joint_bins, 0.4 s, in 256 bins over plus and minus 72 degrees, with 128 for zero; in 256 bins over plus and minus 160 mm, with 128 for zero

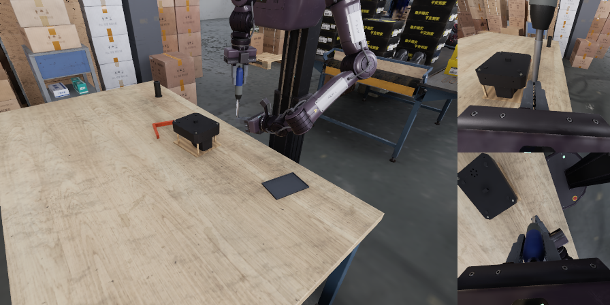R joints 107 -3 -116 111 -60 7 -49, 311 51 1074, 0 -2 -100, -94 33 0, 30. L joints -12 28 -18 79 -63 22 164, 310 59 910, 17 -96 -22, -99 -17 0, 2. Torso joints 920. Base. Camera 962 785 1394, -53 -64 -55, -78 63 1

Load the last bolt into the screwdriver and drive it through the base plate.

128 128 128 128 128 128 128 0 128 128 128 128 128 128 128 20 128 128 128 128
